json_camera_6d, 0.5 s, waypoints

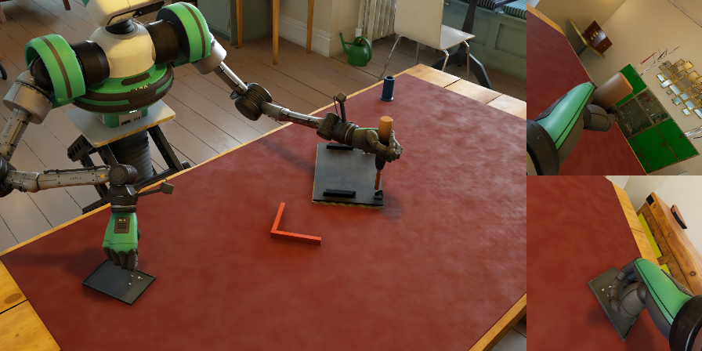R -307 218 1288, 0 81 58, 3 58 -81, 0, tips 17 40 106, 20 50 107, 6 45 64, -11 42 57, -22 41 52. L 331 -56 1384, 22 56 -80, -97 14 -18, 0, tips 14 -49 121, 23 -43 123, 5 -46 123, -9 -34 64, -21 -36 65. Base. Camera 1720, 0 -82 -58
{"right": {"position": [-0.307, 0.218, 1.288], "rotation": [0.999, -0.017, 0.028, 0.033, 0.580, -0.814], "gripper": 0.000, "thumb": [0.017, 0.040, 0.106], "index": [0.020, 0.050, 0.107], "middle": [0.006, 0.045, 0.064], "ring": [-0.011, 0.042, 0.057], "little": [-0.022, 0.041, 0.052]}, "left": {"position": [0.331, -0.056, 1.384], "rotation": [-0.011, -0.816, -0.577, -0.974, 0.139, -0.177], "gripper": 0.000, "thumb": [0.014, -0.049, 0.121], "index": [0.023, -0.043, 0.123], "middle": [0.005, -0.046, 0.123], "ring": [-0.009, -0.034, 0.064], "little": [-0.021, -0.036, 0.065]}, "base": [0.000, 0.000, 0.000]}

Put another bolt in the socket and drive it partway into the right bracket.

{"right": {"position": [-0.308, 0.217, 1.288], "rotation": [0.999, -0.019, 0.027, 0.033, 0.579, -0.814], "gripper": 0.000, "thumb": [0.020, 0.057, 0.096], "index": [0.023, 0.036, 0.097], "middle": [0.006, 0.044, 0.064], "ring": [-0.011, 0.042, 0.056], "little": [-0.021, 0.041, 0.052]}, "left": {"position": [0.331, -0.046, 1.391], "rotation": [-0.011, -0.813, -0.582, -0.971, 0.146, -0.186], "gripper": 0.000, "thumb": [0.009, -0.063, 0.114], "index": [0.018, -0.032, 0.117], "middle": [0.005, -0.034, 0.115], "ring": [-0.009, -0.037, 0.060], "little": [-0.021, -0.039, 0.059]}, "base": [0.000, 0.000, 0.000]}
